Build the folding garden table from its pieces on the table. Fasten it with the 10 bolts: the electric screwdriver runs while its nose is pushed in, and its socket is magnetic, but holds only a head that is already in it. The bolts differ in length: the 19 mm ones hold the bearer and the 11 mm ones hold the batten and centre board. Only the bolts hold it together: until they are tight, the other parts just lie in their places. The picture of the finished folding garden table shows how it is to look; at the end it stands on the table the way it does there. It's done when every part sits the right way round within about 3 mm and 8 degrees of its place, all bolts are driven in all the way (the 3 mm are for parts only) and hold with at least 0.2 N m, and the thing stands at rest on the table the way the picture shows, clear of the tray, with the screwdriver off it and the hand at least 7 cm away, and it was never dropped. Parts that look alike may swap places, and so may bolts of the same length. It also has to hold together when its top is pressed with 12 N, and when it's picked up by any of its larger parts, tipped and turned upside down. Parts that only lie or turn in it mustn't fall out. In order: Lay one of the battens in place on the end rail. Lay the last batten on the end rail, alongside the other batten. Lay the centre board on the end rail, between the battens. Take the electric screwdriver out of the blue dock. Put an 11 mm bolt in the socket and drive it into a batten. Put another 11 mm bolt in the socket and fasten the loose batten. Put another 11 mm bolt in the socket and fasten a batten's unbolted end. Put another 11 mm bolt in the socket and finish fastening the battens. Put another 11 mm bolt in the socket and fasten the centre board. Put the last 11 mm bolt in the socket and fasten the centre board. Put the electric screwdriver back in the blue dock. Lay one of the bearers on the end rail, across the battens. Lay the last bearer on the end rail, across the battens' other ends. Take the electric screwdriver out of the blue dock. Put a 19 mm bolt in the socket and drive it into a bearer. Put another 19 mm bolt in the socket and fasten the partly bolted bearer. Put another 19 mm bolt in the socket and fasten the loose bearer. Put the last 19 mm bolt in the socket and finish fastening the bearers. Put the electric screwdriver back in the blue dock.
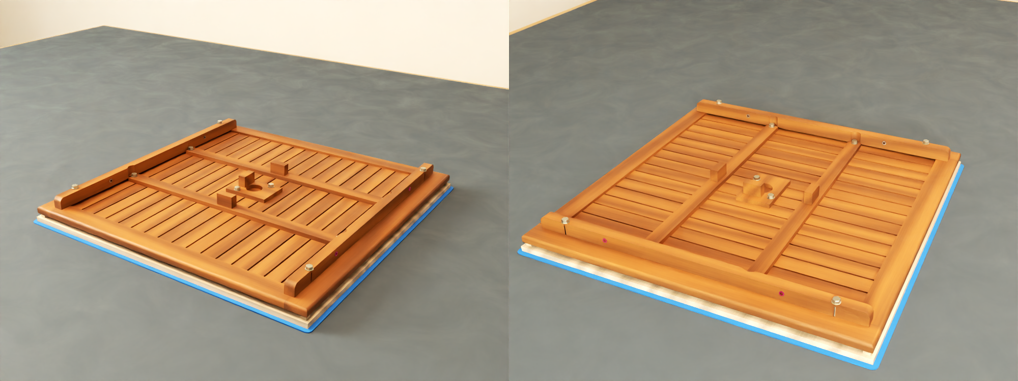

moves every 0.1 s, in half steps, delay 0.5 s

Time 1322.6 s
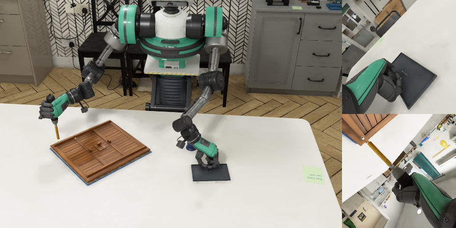C532 R360707588400503502499524403000t537565603i520538569m505535570r491529568l479528568e400714692 L536755553505600498404506528000t517461606i519447608m507457574r490460566l478461560e545700639

Lt500497499i500503498m500500497r500500497l501500497
Lm500500497
Rt497508494 Lm500500497r500500497l500499498
Lm500500497
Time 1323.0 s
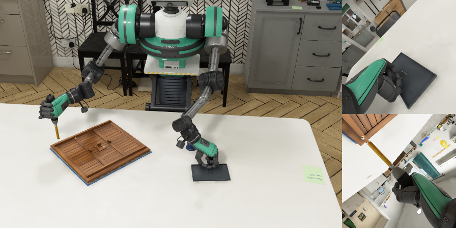C532 R360707589400503502499524403000t537565602i520538569m505535570r491529568l479528568e400714692 L536755553505600498404506528000t518461606i520448608m507457572r490460564l479461558e545700639

Lr500499498l500499499
Lm500499498l500499499
Rt497507496 L502500501
L502498501r500499499l500499499
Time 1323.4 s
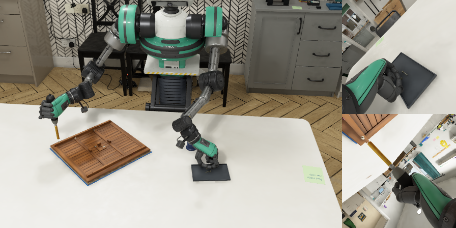C532 R360707589400503502499524403000t537565602i520538569m505535570r491529568l479528568e400714692 L536755553505600498404506528000t517461605i519448608m507457569r490460561l480461555e545700639

L502494501
L500488500
L500484500
Rt498506496i502507484 L500480500i501504498m500500499r499499499
L502480501
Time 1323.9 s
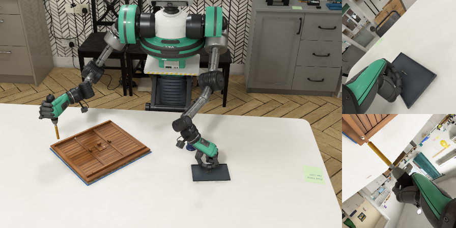C532 R360707589400503502499524403000t536566601i520538569m505535570r491529568l479528568e400714692 L536755553505600498404506528000t517461605i519448608m507456565r490459559l479459553e545700639

L501482503l500500499
L500486500r500500499
Rt497506497 L500490500m500499499
Ri501507485
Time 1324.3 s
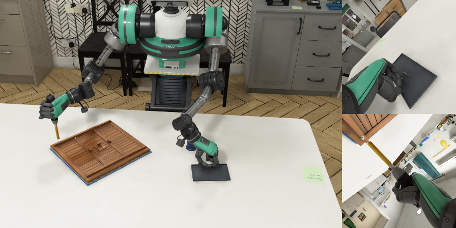C532 R360707588400503502499524403000t536566601i520538569m505535570r491529568l479528568e400714692 L536753553505600498404506528000t517461606i519448608m507456565r490458558l479459552e545700639

hold
Li500503498
Lm500501501l500500501
hold
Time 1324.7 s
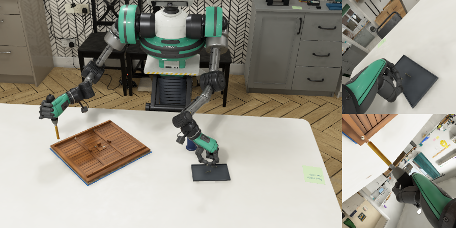C532 R360707588400503502499524403000t537566601i520538569m505535570r491529568l479528568e400714692 L536750553505600498404506528000t518461606i520449608m507456564r490457557l478459552e546700639

Lt501497499r500500501
Ri500507484
hold
hold
